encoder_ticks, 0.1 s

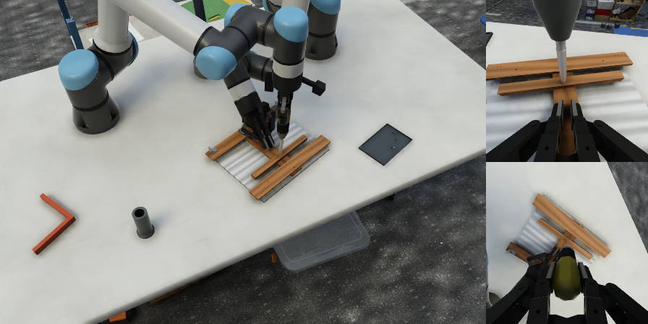R joints 35 18 89 107 90 -20, 482 35 209, 0 0 -100, 82 -58 0, 33. L joints 50 33 127 189 130 -130, 424 18 40, 73 13 -67, 18 -98 0, 11. Camera 1210 -422 1073, -56 26 -78, 43 90 -1
2443,2255,3064,3271,3074,1822,33,2620,2423,3493,4197,3533,564,11

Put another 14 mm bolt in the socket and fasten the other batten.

2444,2253,3053,3255,3074,1822,22,2619,2425,3493,4197,3530,564,11
